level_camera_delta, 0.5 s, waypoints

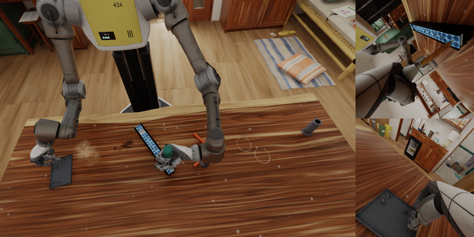R -617 833 317, 10 99 -5, -94 7 -35, 0, tips 18 39 122, 19 62 124, 7 47 80, -11 44 71. L -97 683 232, -73 3 -69, 69 -3 -73, 0, tips 22 -63 116, 21 -40 73, 6 -39 73, -10 -36 66. Base. Camera 869, -2 83 56, 100 2 0

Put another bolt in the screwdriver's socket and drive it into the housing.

R500500500t500500500i500500500m500500500r500500500 L499502501500500499500t502493496i501494487m500489492r499491492 B500499500
